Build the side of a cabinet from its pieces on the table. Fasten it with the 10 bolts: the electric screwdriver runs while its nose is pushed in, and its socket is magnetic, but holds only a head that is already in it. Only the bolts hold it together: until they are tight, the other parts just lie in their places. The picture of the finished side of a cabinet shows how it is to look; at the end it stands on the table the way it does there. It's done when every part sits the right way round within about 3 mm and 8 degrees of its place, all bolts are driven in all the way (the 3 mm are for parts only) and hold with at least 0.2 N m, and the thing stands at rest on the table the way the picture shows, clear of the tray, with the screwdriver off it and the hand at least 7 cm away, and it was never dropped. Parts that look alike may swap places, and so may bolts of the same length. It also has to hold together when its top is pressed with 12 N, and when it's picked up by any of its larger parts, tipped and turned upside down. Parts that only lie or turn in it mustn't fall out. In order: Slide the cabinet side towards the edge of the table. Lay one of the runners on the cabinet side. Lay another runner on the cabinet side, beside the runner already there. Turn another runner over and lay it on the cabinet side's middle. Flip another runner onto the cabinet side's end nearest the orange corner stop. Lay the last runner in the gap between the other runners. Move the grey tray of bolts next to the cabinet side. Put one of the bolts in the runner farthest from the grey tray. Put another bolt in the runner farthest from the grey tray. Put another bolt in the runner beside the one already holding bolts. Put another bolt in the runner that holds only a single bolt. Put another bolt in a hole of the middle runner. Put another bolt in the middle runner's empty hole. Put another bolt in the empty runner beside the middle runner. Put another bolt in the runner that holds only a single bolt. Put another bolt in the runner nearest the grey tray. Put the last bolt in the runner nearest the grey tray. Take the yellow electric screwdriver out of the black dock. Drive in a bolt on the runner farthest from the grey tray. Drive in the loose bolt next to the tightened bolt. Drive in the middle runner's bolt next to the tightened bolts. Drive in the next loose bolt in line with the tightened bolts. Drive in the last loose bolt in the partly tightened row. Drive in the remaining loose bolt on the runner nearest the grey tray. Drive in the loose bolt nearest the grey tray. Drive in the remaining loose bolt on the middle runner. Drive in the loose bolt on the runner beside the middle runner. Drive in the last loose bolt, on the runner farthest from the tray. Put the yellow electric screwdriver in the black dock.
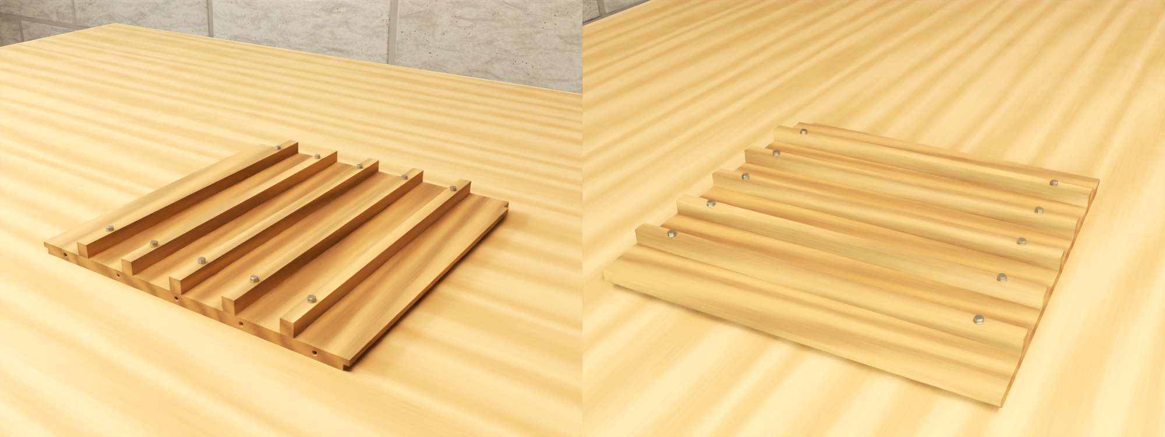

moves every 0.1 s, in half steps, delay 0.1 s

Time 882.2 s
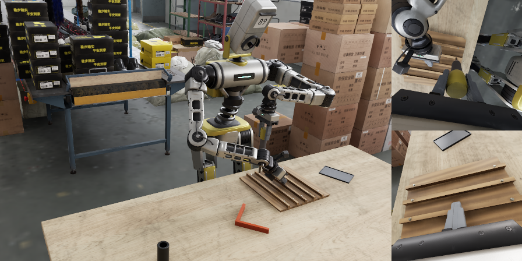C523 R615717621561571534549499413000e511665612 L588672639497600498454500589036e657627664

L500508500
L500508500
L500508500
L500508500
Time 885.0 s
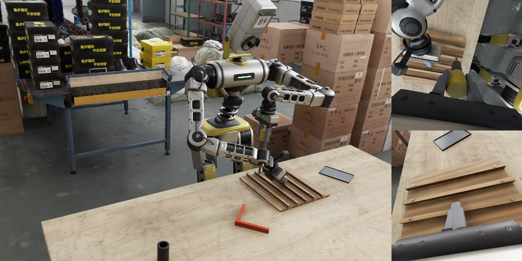C523 R615717621561571534549499413000e511665612 L587674639497600498454500589036e657628664

hold
hold
hold
hold
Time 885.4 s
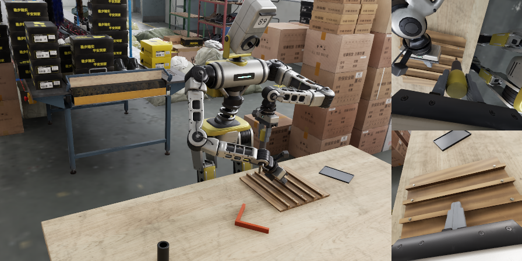C523 R615717621561571534549499413000e511665612 L587674639497600498454500589036e657628664

hold
hold
hold
L503512500
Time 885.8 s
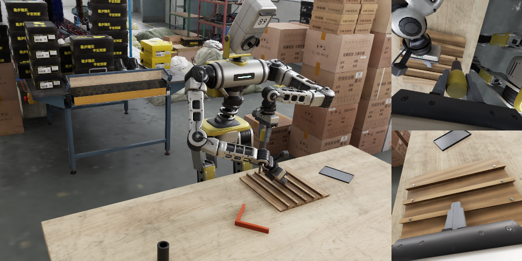C523 R615717621561571534549499413000e511665612 L587674639497600498454500589036e657628664

hold
hold
L500510500
hold
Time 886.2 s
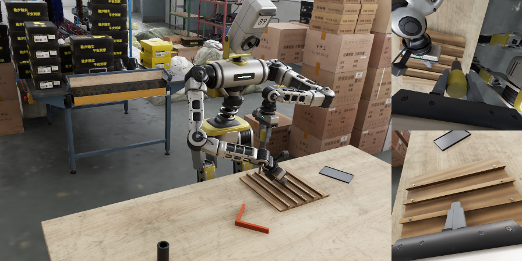C523 R615717621561571534549499413000e511665612 L588675639497600498454500589036e657628664

L500510500
hold
L500512500
hold
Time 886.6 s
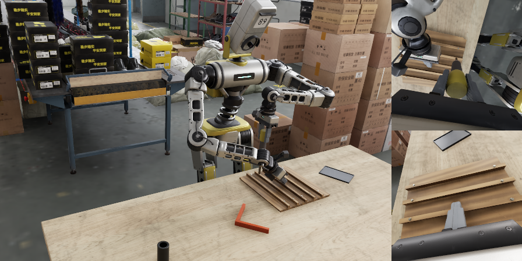C523 R615717621561571534549499413000e511665612 L587675639497600498454500589036e657628664

hold
hold
hold
hold
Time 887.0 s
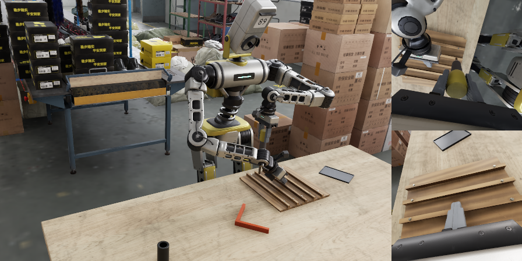C523 R615717621561571534549499413000e511665612 L587675639497600498454500589036e657628664

hold
hold
Le486570517
hold
hold
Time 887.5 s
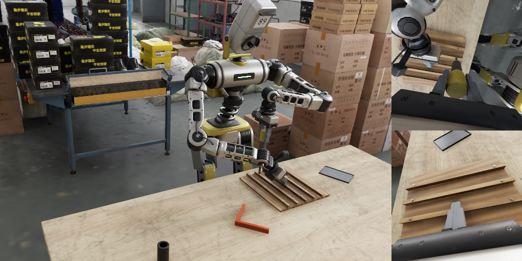C523 R615717621561571534549499413000e511665612 L587675639497600498454501589036e655634665

L501506499
L503502500e506490500
L503492500e510474496
L501482501
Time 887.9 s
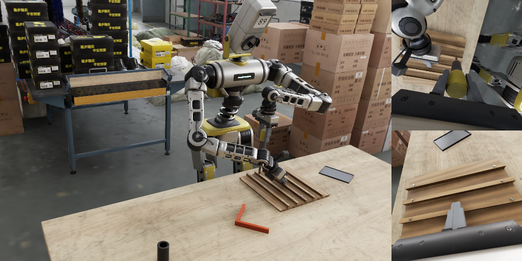C523 R615717621561571534549499413000e511665612 L588674639497600498454500589036e655635665

L500474500e504466490
L499468499e505452487
L492472494
L478480488e481478477
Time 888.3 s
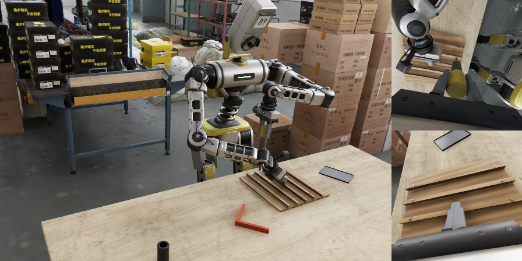C523 R615717621561571534549499413000e511665612 L587668639497600498454500589036e656626663

L465486481
L460488475
L465492478
L476494484
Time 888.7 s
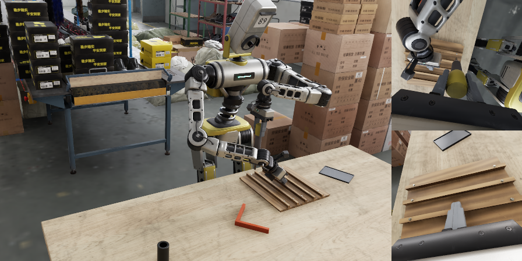C523 R615717621561571534549500413000e511665612 L580666635497600498454500589036e650624657

L486496491
hold
hold
L501498499
hold
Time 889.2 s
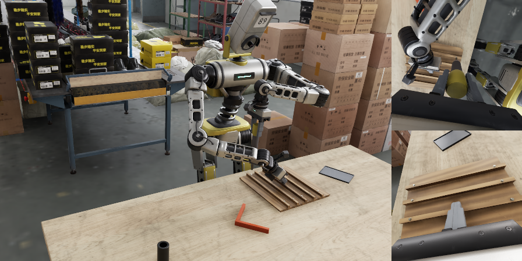C523 R615717621561571534549500413000e511665612 L577666633497600498454500589036e647624655

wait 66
L501504499
L501510499
L501510499
L500508500
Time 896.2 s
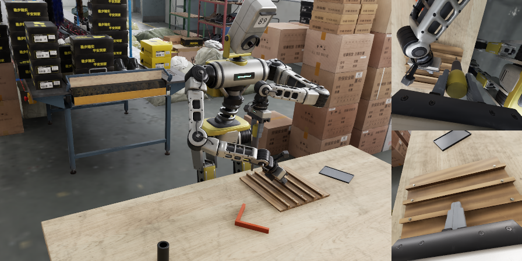C523 R615717621561571534549500413000e511665612 L577667633497600498454500589036e647624655

L500508500
L501508499
L501506499
L500504500
